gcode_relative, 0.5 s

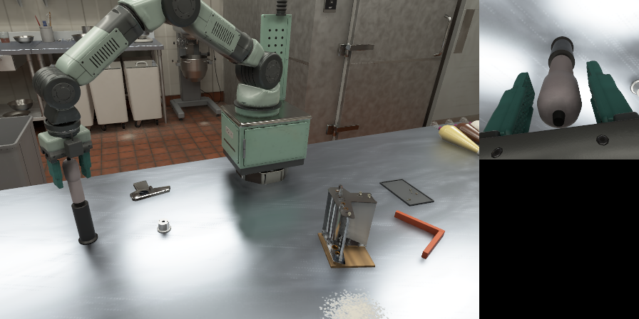R 196 -600 192, -12 -7 -99, -49 87 0, 56. Camera 975 -466 579, -84 32 -44, 35 94 1

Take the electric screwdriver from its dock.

G91 G1 X-0.1 Y0.0 Z-0.3 A0.1 B-0.2 C0.0 S0.0
